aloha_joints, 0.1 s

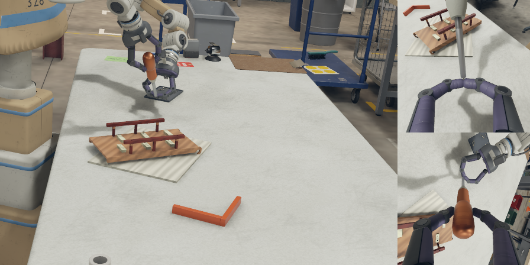R joints 96 14 -92 97 -57 -7 124, 434 24 217, 24 49 -84, 59 62 53, 29, tips 0 -24 145, 0 22 145. L joints 60 39 -76 75 -52 23 120, 425 142 70, 0 -77 -64, -100 0 0, 0, tips 0 6 129, 0 -6 130. Torso joints 505. Base. Camera 999 -1784 739, -20 91 -36, 96 25 9
[1.043, 0.687, -1.333, 1.303, -0.899, 0.406, 2.100, 0.00, 0.000, 0.006, 0.129, 0.000, -0.006, 0.130, 1.670, 0.237, -1.606, 1.696, -1.003, -0.128, 2.160, 0.23, 0.000, -0.024, 0.145, 0.000, 0.022, 0.145, 0.505, 0.000, 0.000, 0.000]

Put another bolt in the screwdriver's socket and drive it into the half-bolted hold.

[1.042, 0.690, -1.331, 1.309, -0.898, 0.404, 2.102, 0.00, 0.000, 0.004, 0.129, 0.000, 0.000, 0.126, 1.674, 0.224, -1.599, 1.673, -1.023, -0.106, 2.195, 0.11, 0.000, 0.000, 0.135, 0.000, -0.011, 0.129, 0.505, 0.000, 0.000, 0.000]
